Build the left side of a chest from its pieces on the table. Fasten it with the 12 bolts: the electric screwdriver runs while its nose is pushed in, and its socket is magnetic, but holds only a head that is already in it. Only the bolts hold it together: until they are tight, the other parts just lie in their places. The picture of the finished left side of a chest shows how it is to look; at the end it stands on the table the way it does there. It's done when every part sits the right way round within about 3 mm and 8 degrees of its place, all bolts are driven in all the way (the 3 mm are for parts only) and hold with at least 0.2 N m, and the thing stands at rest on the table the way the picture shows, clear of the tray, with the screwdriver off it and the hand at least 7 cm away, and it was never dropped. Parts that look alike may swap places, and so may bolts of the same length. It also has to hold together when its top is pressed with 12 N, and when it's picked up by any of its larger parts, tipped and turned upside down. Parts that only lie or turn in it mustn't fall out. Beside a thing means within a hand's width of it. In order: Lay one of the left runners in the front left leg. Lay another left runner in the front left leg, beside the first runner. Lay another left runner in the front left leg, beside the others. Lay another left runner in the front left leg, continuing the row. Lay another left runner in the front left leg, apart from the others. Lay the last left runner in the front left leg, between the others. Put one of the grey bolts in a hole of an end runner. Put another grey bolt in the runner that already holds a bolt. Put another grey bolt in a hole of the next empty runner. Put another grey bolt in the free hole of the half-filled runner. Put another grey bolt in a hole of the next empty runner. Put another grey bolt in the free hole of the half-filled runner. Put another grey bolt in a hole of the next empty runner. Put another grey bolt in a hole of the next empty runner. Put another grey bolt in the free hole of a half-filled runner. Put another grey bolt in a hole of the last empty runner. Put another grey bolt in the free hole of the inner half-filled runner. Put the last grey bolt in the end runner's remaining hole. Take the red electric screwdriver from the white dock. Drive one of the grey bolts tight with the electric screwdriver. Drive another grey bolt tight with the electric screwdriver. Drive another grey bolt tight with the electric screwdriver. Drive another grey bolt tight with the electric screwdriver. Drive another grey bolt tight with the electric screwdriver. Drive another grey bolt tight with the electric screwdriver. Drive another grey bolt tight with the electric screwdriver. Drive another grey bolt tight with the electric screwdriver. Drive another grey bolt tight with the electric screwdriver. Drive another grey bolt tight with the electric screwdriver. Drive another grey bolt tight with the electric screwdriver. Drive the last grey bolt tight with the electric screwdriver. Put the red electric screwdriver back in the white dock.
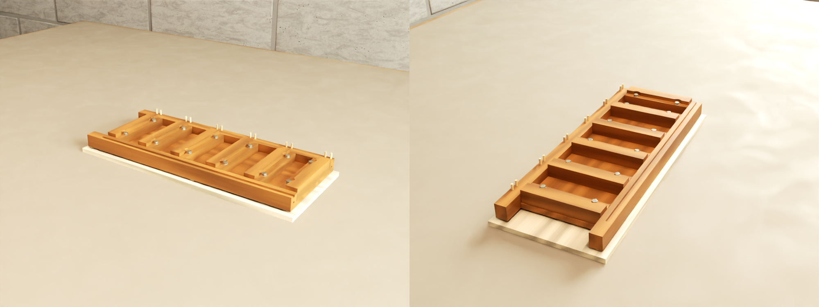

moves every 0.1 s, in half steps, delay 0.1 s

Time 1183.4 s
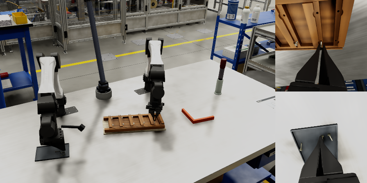C528 R423716501504600505528504404000 L530710555498599485599500487006

R504506500 L496502511
R506502501499500502500 L494502510
R508502502 L494500510
R507502504 L496498511
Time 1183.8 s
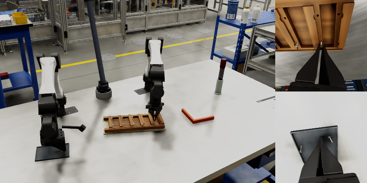C528 R424717501504600505528504404000 L530711556499599484599500487006

R507502504 L498498512
R509502505 L499498513
R508500507 L499500511504500500500
R504496505 L501502507506500501500
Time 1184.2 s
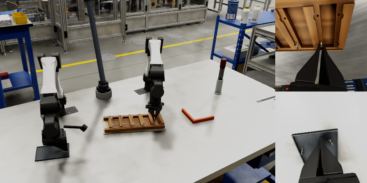C528 R425717501504600505528504404000 L530711556499599484599499488006

R502490501 L500504504506500501500
R500484500 L501504503
R501482498 L500504500
R502484497 L501504498
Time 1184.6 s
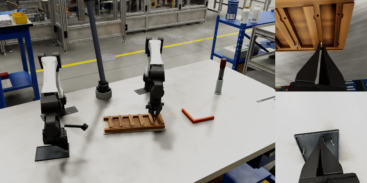C528 R426715502504600506528504404000 L530711556498599486599500487006

R500488496 L504504497
L501502494
hold
L502500492
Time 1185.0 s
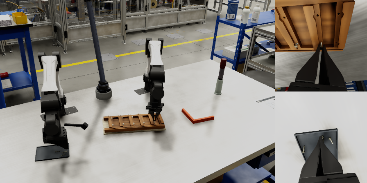C528 R426714502504600505528504404000 L530711556498599487599500488006

L501500494
hold
L501502498496500500500
L500504500
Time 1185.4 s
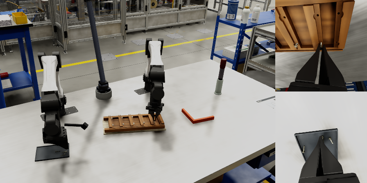C528 R426714502504600505528504404000 L530711556498599487599500487006

L501502503
L501498503
hold
hold
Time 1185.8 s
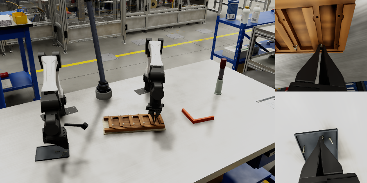C528 R426714502504600505528504404000 L530712556498599486599500487006

hold
hold
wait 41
R500494500497502501511
R482486495498504499500 L500498500500500500500
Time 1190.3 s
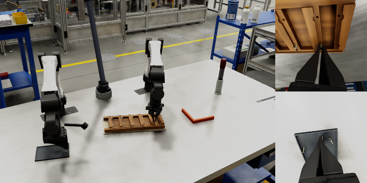C528 R426714501504600504527503404000 L530712556498599486599500487006

R459478486500506500500 L502502501
R461480487500504500500 L500504500
R479486493 L500504500503500499504
hold
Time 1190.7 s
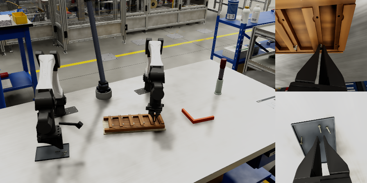C528 R420711500504600505525503403011 L530712556499599486599500487010

L502502501
L500496500500500500500
R498496499 L501488498498500499503
L503476499
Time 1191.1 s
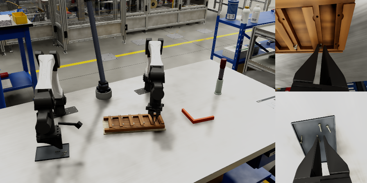C528 R420711500504600504525503403011 L530712556499599486599500487013

L502462501
L498458499
L502462501
L502472501
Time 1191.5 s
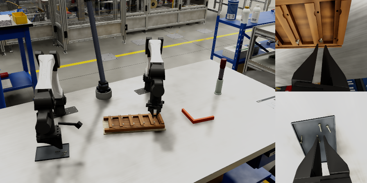C528 R420711500504600504525503403011 L530706556499599487599500488013

hold
hold
hold
hold
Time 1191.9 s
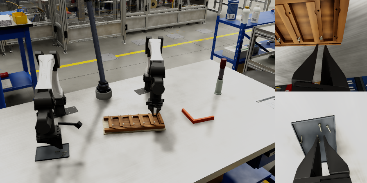C528 R420711500504600504525503403011 L530705556499599487599500487013

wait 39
R500502500
R503510502500500500503
R503518504
R504526505502500501496
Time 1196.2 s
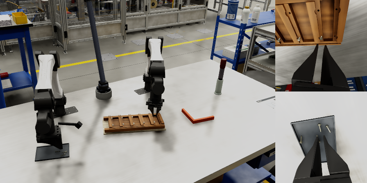C528 R420712500504600504525503403014 L530705556499599487599500487013

R507528504503500502500
R508526502
R505522503
R503520504
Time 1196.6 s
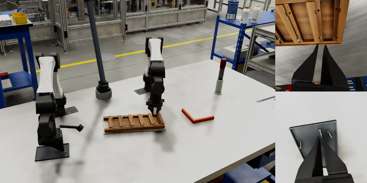C528 R421716500504600505525504403007 L530705556499599487599500487013

R501518503
R500514500
R500510500
R500510500
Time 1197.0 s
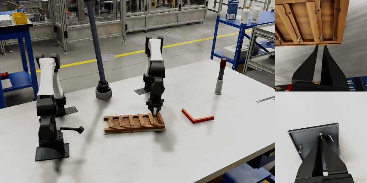C528 R421718500504600505525504403007 L530705556499599487599500487013

hold
R502510501
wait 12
R500510500500500500497
R499504502
R501500503
R502500505
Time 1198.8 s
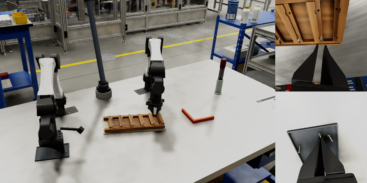C528 R422718500504600505525504403002 L530705556499599487599500487013

hold
R499500502500500500497
hold
hold
R501500503500500500504
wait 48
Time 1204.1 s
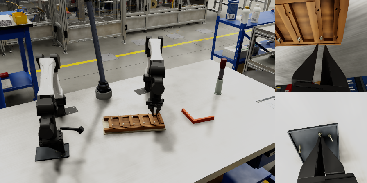C528 R421718500504600505524504403002 L530705556499599486599500487013

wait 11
R499498502 L497492501
R500492500 L487490502497502498500
R503482499 L475486504493502496500
R504468500498498499500 L458478509490504494500
R516458504497496494500 L446472511488506493500
R539458517498490487500 L439468514486506492500
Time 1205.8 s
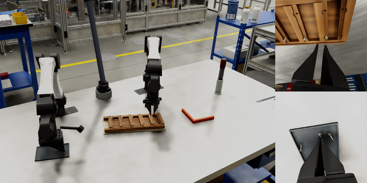C528 R422716501504600506525504403002 L525703557500598483599497486013

R561464534501484482500 L440468517485506494500
R578474553504480477500 L442468522485506494500
R585482569506478473500 L445468524484506496500
R585484578509476473500 L443470528484506496500
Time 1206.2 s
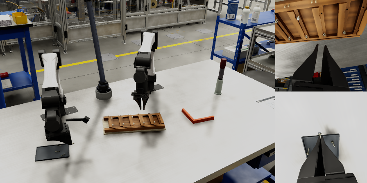C528 R434709508517598507536501407002 L512697561503596472598491481013

R582482578509474473500 L445470529484504496500
R577478583507474472500 L446472531483504497500
R572478589508476470500 L450474532482506499500
R565478592510476471500 L453476535484506500500
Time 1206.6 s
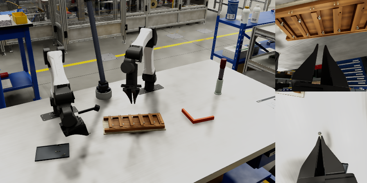C528 R450706524532593517551498414002 L501691566503592461597487478013

R559476595511474472500 L455476534484504500504
R551472597511474472500 L456478537483504502500
R545470599514474471500 L460480539483504502500
R540468600514474471500 L460480542484504505497
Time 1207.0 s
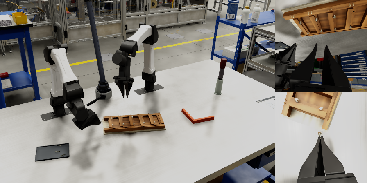C528 R461701543545583532565494424002 L492687573500587451596486475017

R534468602516474472500 L461480540484504505500
R525466606517474470500 L464482544484504505500
R518466607518474471500 L466486545483504506500
R508464603519474474500 L469488547484504507500
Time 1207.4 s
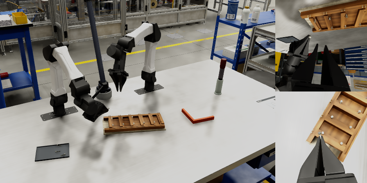C528 R467695564553569550576488436002 L484684581495581441595486473014

R503468589517478478500 L472490542486504508500
R497476567513482482500 L474494534486504508500
R496486544509488489500 L479504520490502506500
R500492521 L483518502
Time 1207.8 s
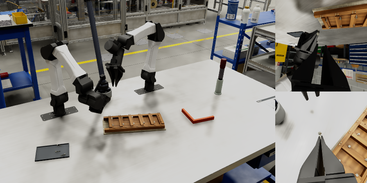C528 R467690579553556564583484446002 L478683588488575434595489470014

R501496507502500497500 L487528486497500501500
L491532474500500500500
L492530473
L497526477
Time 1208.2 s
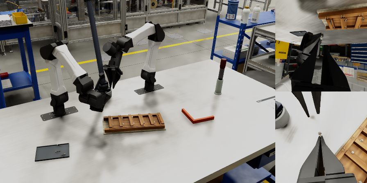C528 R467689581553554565583484446002 L476687586487574434595490470014

L499518486
L499510493
hold
L500504500502502501500
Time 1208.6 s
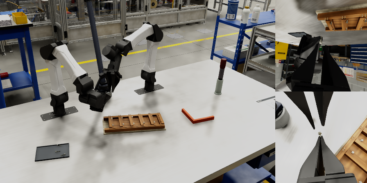C528 R467689581553554565583484446002 L476690583488574433595489471014

hold
hold
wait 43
L499504497
L497508496
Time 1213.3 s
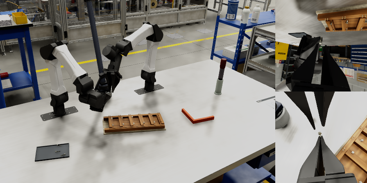C528 R467689581553554565583484446002 L476690583487574434595490470014

L497512496
L498516495
L499516493498502499500
L499516493
